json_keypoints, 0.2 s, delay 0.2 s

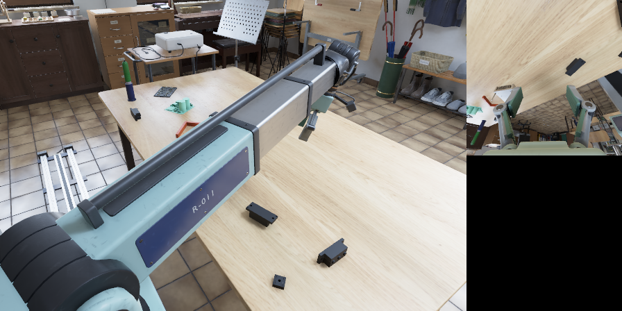R 703 263 1002, -24 20 -95, -62 -78 0, 78. Base. Camera 95 -276 1428, 47 69 -55, 83 -55 1
{"arm": {"points": [731.7, 239.5, 1116.5, 733.3, 301.5, 1002.7, 672.0, 225.0, 1002.3]}, "base": [0.0, 0.0, 0.000]}

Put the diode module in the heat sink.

{"arm": {"points": [707.4, 135.3, 1058.7, 716.2, 205.4, 950.0, 637.3, 147.3, 950.4]}, "base": [0.0, 0.2, 0.000]}
